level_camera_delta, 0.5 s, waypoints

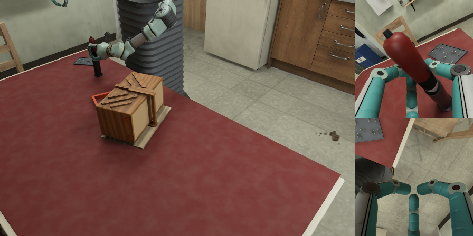R -724 546 1865, -10 99 -2, -68 -5 73, 12, tips 0 -14 132, 12 7 132, -12 7 133. L -483 678 1497, -83 21 52, 53 1 85, 17, tips 0 28 145, 5 -9 140, -6 -9 140. Base. Camera 835, 0 61 79, 100 1 0

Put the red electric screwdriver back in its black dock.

R500500500500500500499t500500500i500500500m500501500 L500502500500500500485t499472486i491514491m512517488 B500500500
